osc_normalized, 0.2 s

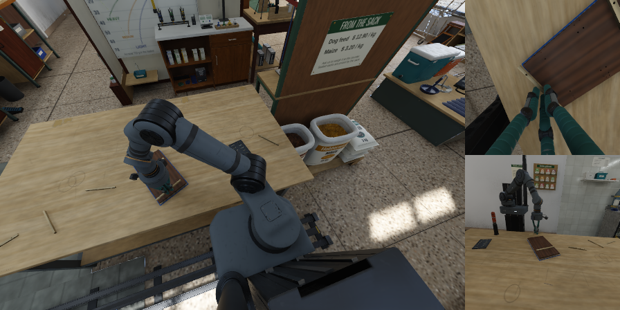R 379 371 65, 0 1 -100, 86 51 0, 12. Base. Camera 8 148 804, 54 -16 -83, -29 -96 0

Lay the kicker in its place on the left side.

[-0.021, -0.020, -0.083, -0.010, 0.003, -0.051, 0.86, 0.000, 0.000, 0.000]
